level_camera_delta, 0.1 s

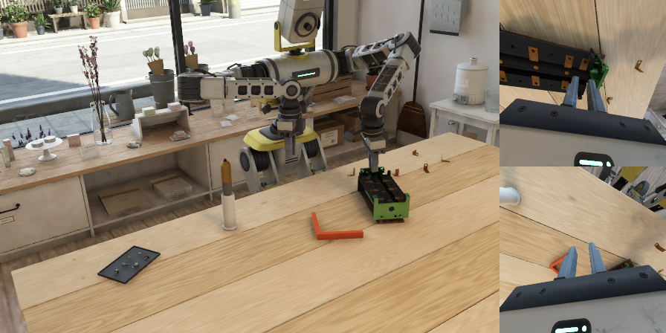R 100 577 1426, 0 100 0, 36 0 93, 23. L 370 648 1454, 10 99 12, -7 -11 99, 17. Base. Camera 760, -2 40 92, 100 5 0

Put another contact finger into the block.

R500500500 L498495513499500500503 B500500500
